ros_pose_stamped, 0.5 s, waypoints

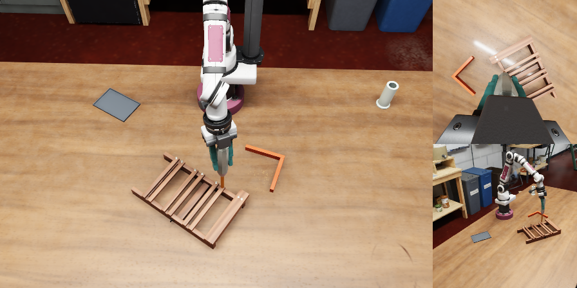R 382 27 190, 19 7 -98, 40 -92 1, 30. Camera 903 62 1084, -55 -5 -84, -6 100 -3
pose: {position: {x: 0.3820, y: 0.0271, z: 0.1902}, orientation: {x: -0.974, y: -0.204, z: -0.101, w: 0.016}}
gripper: {position: 0.0301}

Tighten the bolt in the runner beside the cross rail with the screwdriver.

pose: {position: {x: 0.3820, y: 0.0271, z: 0.1885}, orientation: {x: -0.974, y: -0.203, z: -0.103, w: 0.016}}
gripper: {position: 0.0000}
